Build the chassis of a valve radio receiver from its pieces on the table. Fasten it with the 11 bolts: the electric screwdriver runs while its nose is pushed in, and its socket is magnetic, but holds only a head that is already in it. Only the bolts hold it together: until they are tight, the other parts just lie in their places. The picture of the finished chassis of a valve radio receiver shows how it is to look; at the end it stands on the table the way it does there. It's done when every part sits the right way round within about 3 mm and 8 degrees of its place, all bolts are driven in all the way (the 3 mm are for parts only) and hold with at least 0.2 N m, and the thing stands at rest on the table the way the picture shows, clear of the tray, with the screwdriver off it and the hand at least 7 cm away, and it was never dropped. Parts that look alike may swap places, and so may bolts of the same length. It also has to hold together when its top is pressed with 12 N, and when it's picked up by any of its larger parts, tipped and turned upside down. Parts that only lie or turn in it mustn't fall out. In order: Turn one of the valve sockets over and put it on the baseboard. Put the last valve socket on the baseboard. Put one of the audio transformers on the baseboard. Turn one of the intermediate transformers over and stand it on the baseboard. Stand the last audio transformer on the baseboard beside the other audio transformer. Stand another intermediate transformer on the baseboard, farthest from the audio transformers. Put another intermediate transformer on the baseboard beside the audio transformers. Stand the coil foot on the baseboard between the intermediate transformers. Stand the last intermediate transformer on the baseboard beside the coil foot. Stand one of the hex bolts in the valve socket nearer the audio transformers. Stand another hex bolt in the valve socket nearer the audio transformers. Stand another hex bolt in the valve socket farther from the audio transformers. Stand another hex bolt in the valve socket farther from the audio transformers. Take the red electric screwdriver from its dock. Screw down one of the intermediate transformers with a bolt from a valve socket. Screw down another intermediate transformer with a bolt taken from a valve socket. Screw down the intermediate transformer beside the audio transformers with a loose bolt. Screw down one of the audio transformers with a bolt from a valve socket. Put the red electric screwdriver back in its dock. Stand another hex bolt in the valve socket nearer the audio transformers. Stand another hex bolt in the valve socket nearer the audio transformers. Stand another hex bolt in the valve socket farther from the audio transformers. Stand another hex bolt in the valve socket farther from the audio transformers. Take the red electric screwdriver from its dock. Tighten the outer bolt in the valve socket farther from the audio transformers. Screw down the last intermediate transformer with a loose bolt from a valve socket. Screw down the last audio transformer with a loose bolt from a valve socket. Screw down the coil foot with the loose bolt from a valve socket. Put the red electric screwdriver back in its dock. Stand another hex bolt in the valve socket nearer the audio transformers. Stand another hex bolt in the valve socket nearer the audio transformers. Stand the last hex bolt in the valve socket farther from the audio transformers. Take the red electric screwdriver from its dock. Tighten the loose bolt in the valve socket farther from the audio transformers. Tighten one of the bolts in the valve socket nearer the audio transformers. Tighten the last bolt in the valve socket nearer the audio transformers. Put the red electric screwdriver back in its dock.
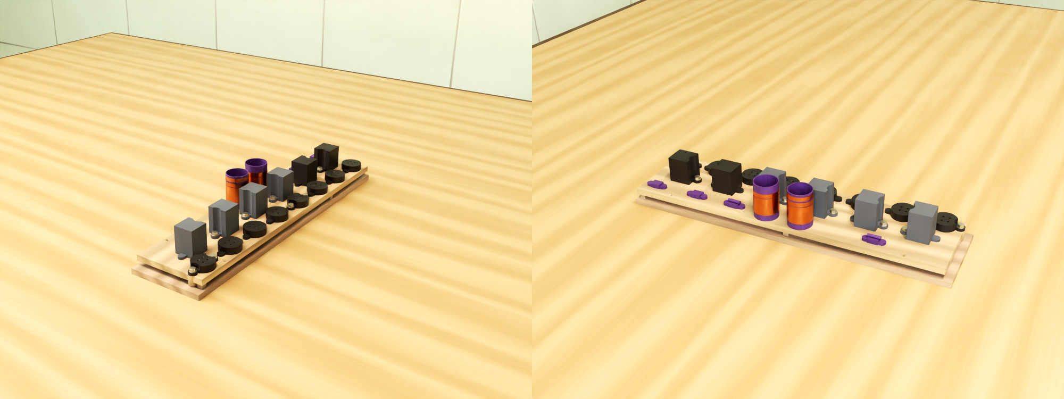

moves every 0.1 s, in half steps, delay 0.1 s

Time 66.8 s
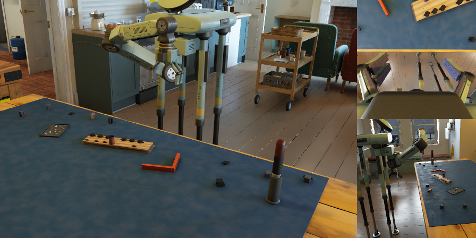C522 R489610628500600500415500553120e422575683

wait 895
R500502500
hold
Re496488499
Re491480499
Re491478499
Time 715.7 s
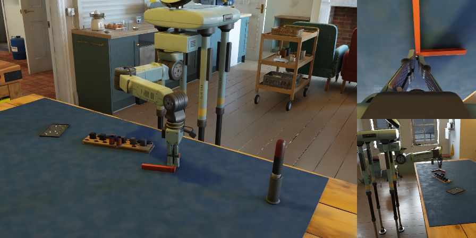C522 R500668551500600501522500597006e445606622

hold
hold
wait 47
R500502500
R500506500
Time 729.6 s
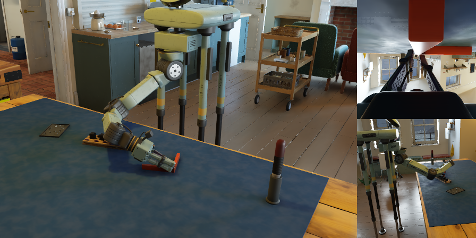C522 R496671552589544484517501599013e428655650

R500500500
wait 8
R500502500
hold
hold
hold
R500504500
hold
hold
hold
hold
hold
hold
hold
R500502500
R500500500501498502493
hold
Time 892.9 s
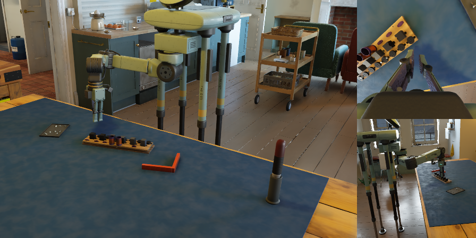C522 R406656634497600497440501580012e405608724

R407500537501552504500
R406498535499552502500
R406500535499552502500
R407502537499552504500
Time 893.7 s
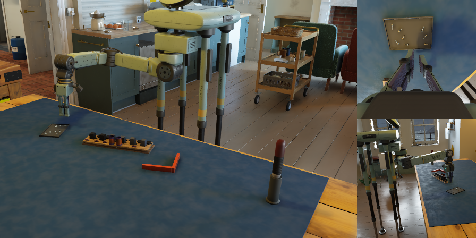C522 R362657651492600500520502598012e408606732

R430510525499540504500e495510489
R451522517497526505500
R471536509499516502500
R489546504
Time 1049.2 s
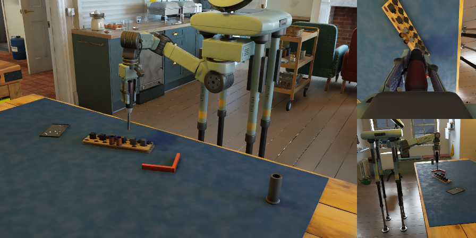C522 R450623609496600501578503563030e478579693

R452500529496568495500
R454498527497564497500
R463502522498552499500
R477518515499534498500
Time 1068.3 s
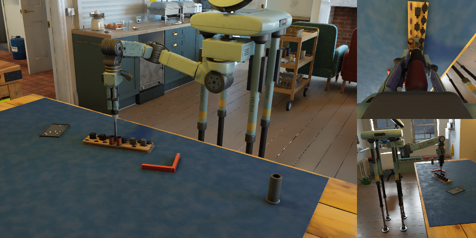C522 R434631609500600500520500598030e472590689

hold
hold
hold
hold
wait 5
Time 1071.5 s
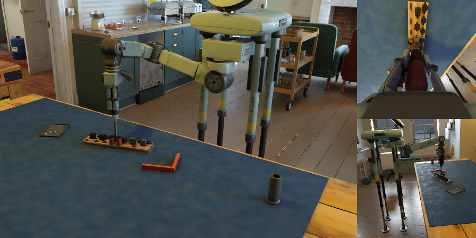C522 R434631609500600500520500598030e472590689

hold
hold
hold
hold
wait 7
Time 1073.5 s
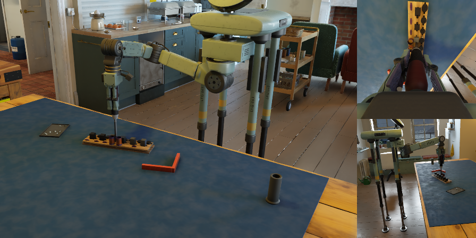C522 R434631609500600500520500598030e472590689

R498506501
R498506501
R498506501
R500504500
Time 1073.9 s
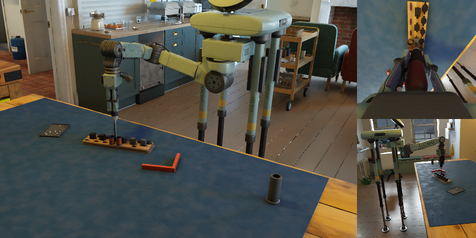C522 R434633609500600500520500598030e472591689

R500502500
R500502500
R500502500
R500502500
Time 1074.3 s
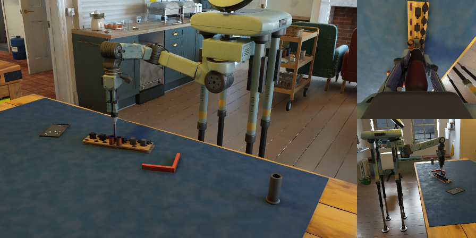C522 R434634609500600500520500598030e472591689

hold
R500500500
R500502500e502494499
R500504500
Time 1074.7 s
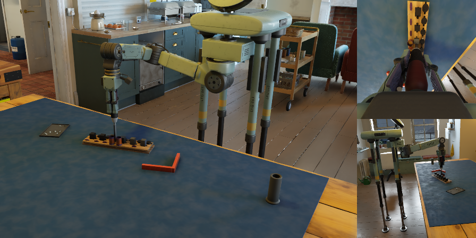C522 R433635609500600500520500598030e472592689

R500504500
R499504498
R499504498
R500498500
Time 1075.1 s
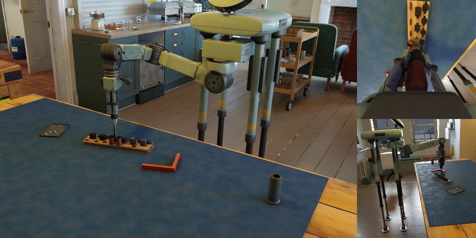C522 R433636609500600500520499598030e472591689

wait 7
R500500500
R500504500
R498508501
R498514501
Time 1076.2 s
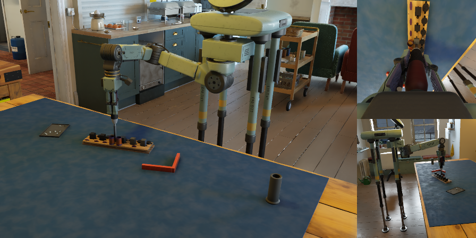C522 R434636609500600500520500598030e472591689

R498514501
hold
hold
hold
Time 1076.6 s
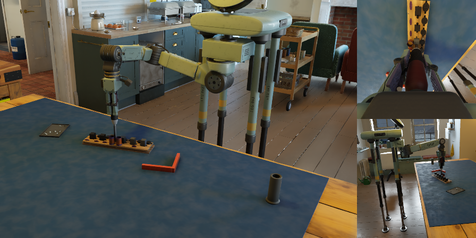C522 R433637609501600500520500598030e472592689

hold
R500510500
hold
hold
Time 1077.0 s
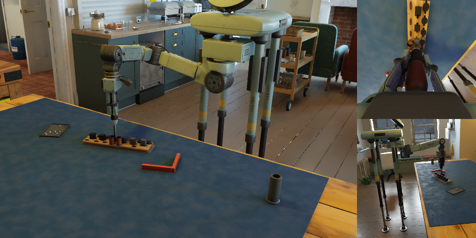C522 R433637609500600500520500598030e472592689

R498510501
hold
R500510500
R500510500
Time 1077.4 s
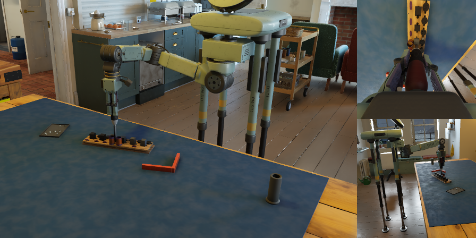C522 R433637609501600500520500598030e472592689

hold
hold
R500510500
hold
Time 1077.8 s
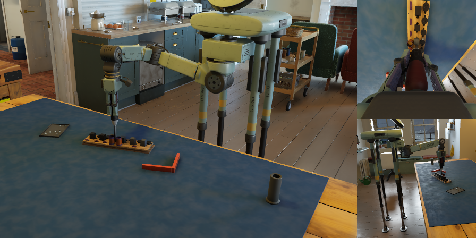C522 R433637609500600500520500598030e472592689

R500510500
R499512498
hold
R498512501
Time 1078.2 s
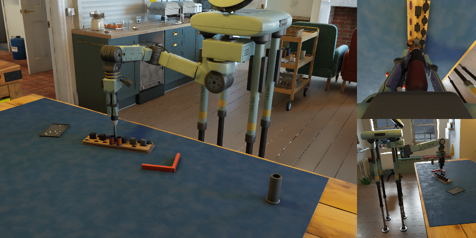C522 R434638609500600501520499598030e471592689

R498512501
R500514500
hold
R500514500
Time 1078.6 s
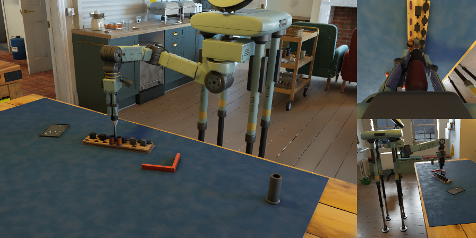C522 R434638609500600501520499598030e472592689

hold
R498514501
hold
hold
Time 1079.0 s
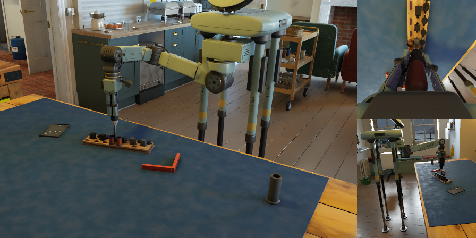C522 R434638609500600500520500598030e472592689

R498514501
hold
R500514500
R500516500
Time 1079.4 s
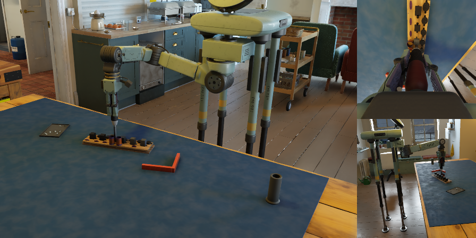C522 R433638609501600500520500598030e472593689

hold
hold
hold
hold
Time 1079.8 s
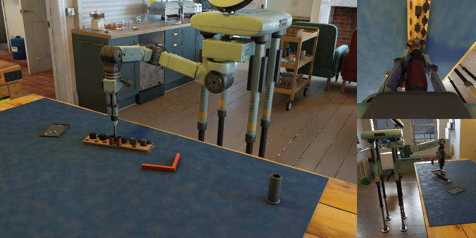C522 R434638609500600500520500598030e472593689

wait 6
R498512501
R499504502
R504498501501500504500
R514498498504500511500
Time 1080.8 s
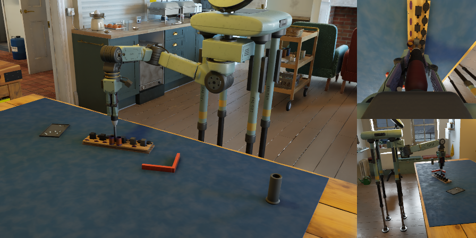C522 R434638609500600500520500598030e472593689

R522500495505500517500
R525502494506500519500
R527504494506500521500
R527504494506500521500
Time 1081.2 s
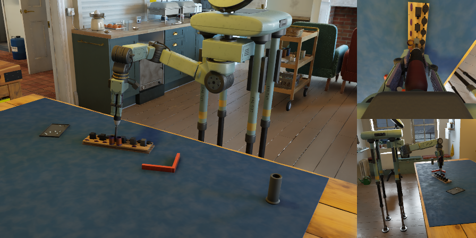C522 R439637608487599503520499598030e473589691

R527506494506500521500
R525504494506500521500
R525506494506500521500
R525508494506500521500
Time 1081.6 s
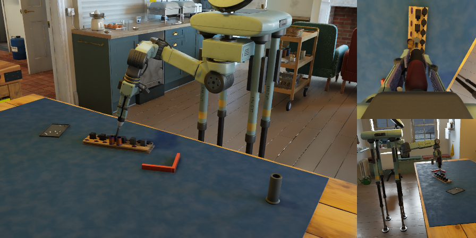C522 R444639607471595507520499598030e475585692

R522504495505500517500
R514494498502500508500
R508488500
hold
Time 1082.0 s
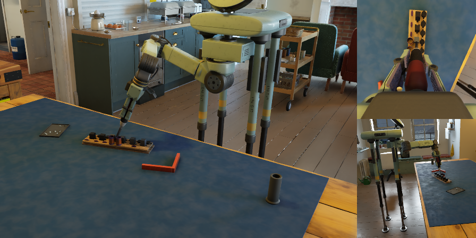C522 R448639606461592510520498598030e476582690

hold
hold
hold
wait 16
R496494501499500498500
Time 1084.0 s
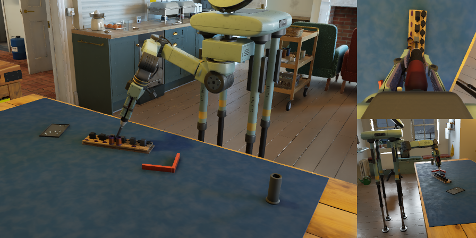C522 R449638606462592510520498598030e476581690

R489486504497500490500
R481478506495500483500
R471468507494500473500
R465458509493502469500
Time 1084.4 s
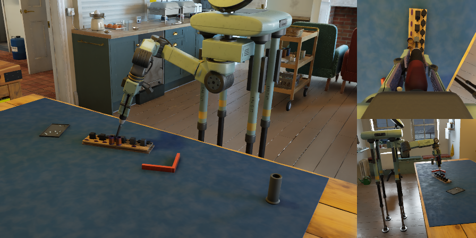C522 R445634607474596507520498598030e476583692

R467448508492504473500
R474450510493516483500
R479470513493542492500
R480490517492564494500
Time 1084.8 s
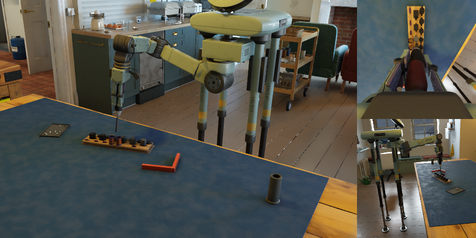C522 R439625609489599503529500596030e475583690

R479498519493572496500
R481498518493572496500
R482498518493572496500
R483498520494574495500
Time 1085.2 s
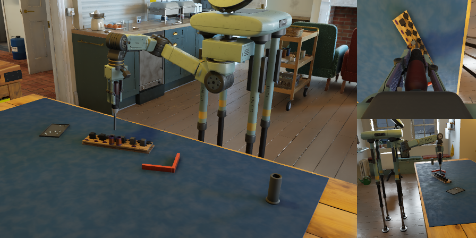C522 R434625613495600501579503561030e477581692

R479498521496572495500
R479502521496568495500
R482506518496558495500
R489514512499542496500
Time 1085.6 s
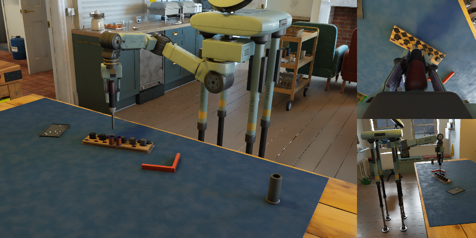C522 R430626617499600500598501520030e478580693

R496522507500522500500
R499522502
R501512502500500500500
hold
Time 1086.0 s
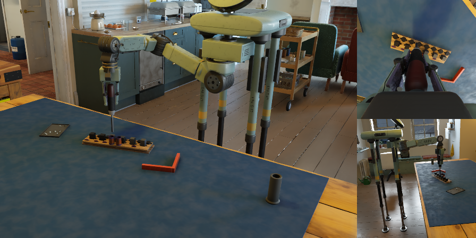C522 R429630618500600500600500505030e478580694

hold
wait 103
R499502498
R499506496
R499508496
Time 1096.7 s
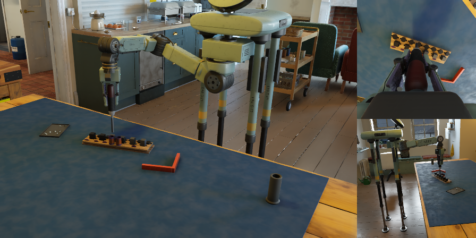C522 R429631618500600500600500506030e478581694

R499508496
R501508496
R501510498
R499510498
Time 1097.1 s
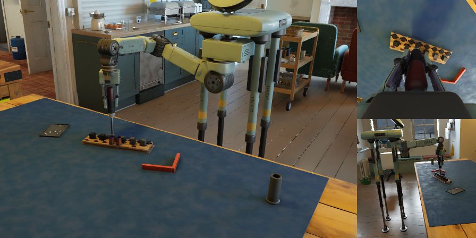C522 R429633617500600500600500505030e477582693

R500506500
R500502500
R500502500
R500504500
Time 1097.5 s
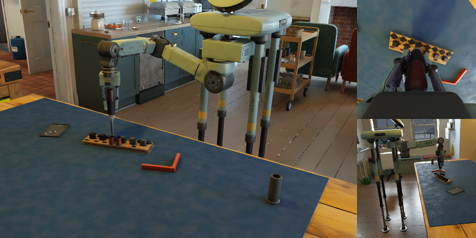C522 R429635617500600500600500506030e477583694

hold
R502500499500498500500
R500500500500484500500
R500500500500472500500
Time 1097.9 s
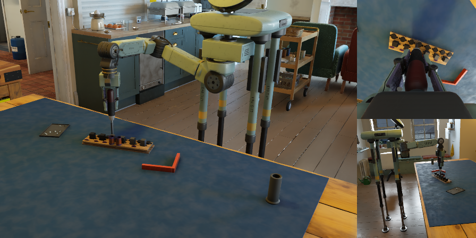C522 R429636617500600500600500506030e477583694

R500500500500466500500
R500498500500464500500
R500498500500466500500
R500498500500466500500
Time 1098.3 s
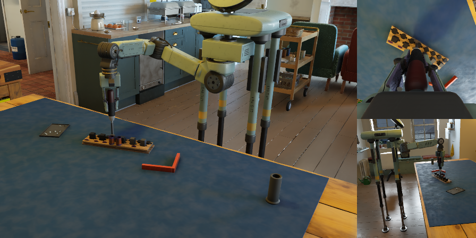C522 R429636617500600500596500530030e476585694

R500498500500466500500
R500498500500466500500
R498498501500466500500
R498500501500466500500
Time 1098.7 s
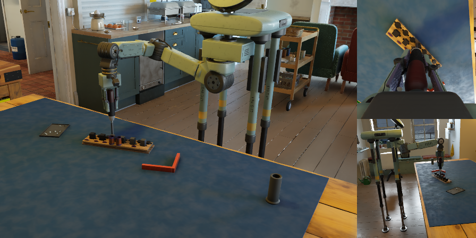C522 R429636617500600500584500554030e475587694

R501500502500466500500
R501498502501468502500
R500498500501466502500
R500498500500466500500
